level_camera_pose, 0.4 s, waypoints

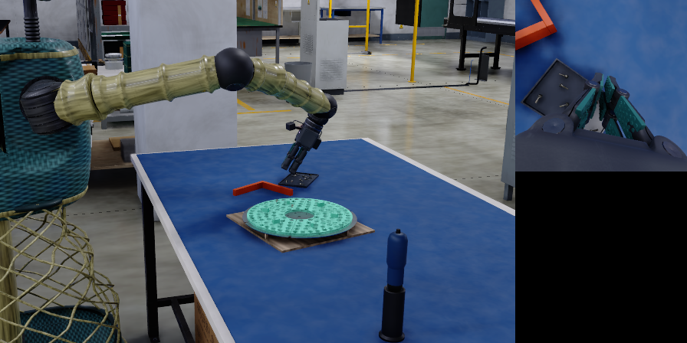R 110 606 2189, -47 88 1, 1 0 100, 6. Base. Camera 646, 0 27 96, 100 0 0
R528651797453588501501500600006 B500500500

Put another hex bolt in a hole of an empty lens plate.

R527653797453588501501500600008
